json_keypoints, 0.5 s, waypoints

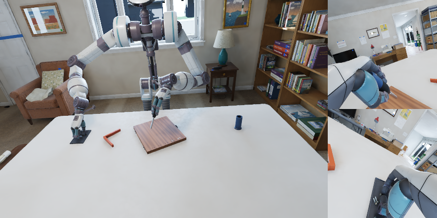R 543 -492 3, 15 3 -99, 98 -16 14, 0, tips 24 45 133, 27 72 136, 9 55 93. L 544 61 180, 37 -33 -87, -92 2 -40, 21, tips 22 -36 153, 35 -79 154, 9 -76 154. Base. Camera 1546 199 760, -87 -7 -49, -4 100 -9
{"right": {"points": [524.9, -496.1, 121.6, 533.0, -490.4, 1.6, 552.5, -493.7, 4.4], "thumb": [24.0, 45.1, 132.9], "index": [27.4, 72.3, 135.9], "middle": [8.9, 54.5, 92.9]}, "left": {"points": [499.7, 100.5, 284.1, 525.5, 61.6, 171.6, 562.9, 60.6, 187.9], "thumb": [22.4, -36.1, 153.0], "index": [34.5, -79.0, 154.3], "middle": [9.3, -75.7, 153.9]}, "base": [0.0, 0.0, 0.000]}

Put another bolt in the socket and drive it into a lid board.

{"right": {"points": [524.7, -496.1, 117.7, 532.9, -490.4, -2.3, 552.4, -493.7, 0.5], "thumb": [24.1, 49.5, 133.2], "index": [27.4, 66.3, 135.9], "middle": [8.9, 54.5, 93.1]}, "left": {"points": [499.5, 100.5, 285.0, 532.1, 61.4, 175.5, 555.8, 60.8, 185.9], "thumb": [28.1, -68.0, 141.1], "index": [30.0, -58.3, 146.4], "middle": [9.0, -66.9, 150.5]}, "base": [-0.1, 0.0, 0.000]}
